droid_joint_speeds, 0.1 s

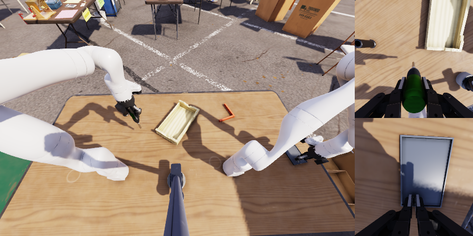R joints -56 45 45 113 -48 43 -39, 94 -747 799, 0 0 -100, 20 -98 0, 6. L joints -6 -3 -29 118 -3 65 9, 296 214 1026, 1 -2 -100, -51 -86 1, 33. Camera -90 -2 1573, 54 -2 -84, -3 -100 0

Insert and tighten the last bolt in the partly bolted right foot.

[-0.04, 0.05, -0.07, 0.02, -0.07, -0.07, 0.05, 1.00, 0.00, 0.00, 0.00, 0.00, 0.00, 0.00, 0.00, 0.73]
